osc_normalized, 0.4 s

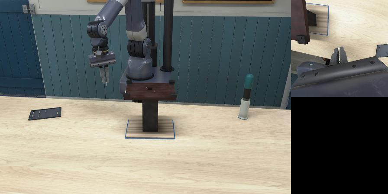R 408 -106 197, 6 10 -99, 47 -88 -6, 6. Base. Camera 1507 201 649, -90 -10 -43, -11 99 -1

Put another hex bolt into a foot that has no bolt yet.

[0.038, 0.414, 0.221, 0.145, -0.385, 0.096, 0.99, 0.000, 0.000, 0.000]
